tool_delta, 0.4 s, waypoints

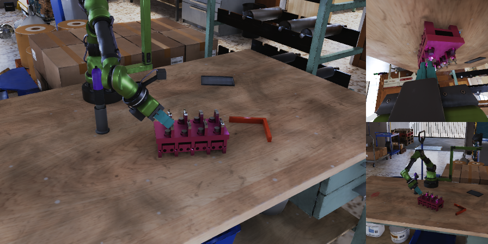R -34 505 891, 59 74 32, -49 2 87, 6. Camera 631, 1 49 87, 100 -2 0

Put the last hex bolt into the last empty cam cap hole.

R503500502500500500494
